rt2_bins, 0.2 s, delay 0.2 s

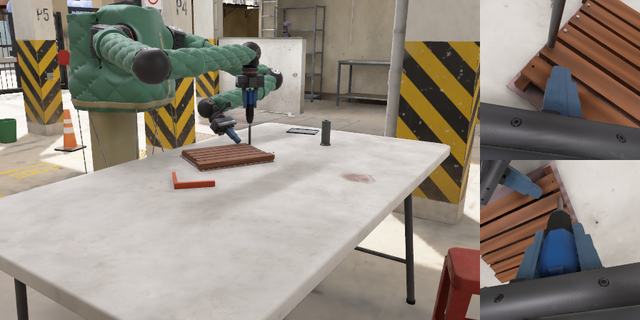R 646 -63 201, 0 0 -100, 76 65 0, 31. L 592 -67 49, 79 -19 -58, -23 -97 0, 0. Base. Camera 1387 -1719 470, -41 87 -27, 90 43 0

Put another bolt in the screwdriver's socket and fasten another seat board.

0 128 128 127 128 128 128 255 128 128 128 128 128 128 255 128 128 128
